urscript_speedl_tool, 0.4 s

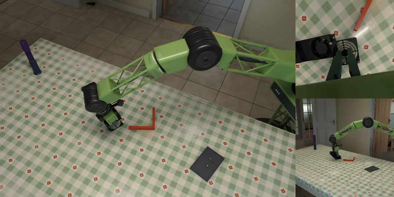R -164 1028 674, 21 96 16, 63 -1 -78, 17. Base. Camera 1084, 0 78 63, 100 0 0

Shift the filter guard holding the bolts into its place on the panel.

speedl(in_tool([0.005, -0.018, 0.001, 0.00, 0.00, 0.00]), a=5)
rq_move(255)
set_base([0.000, 0.000, 0.000])
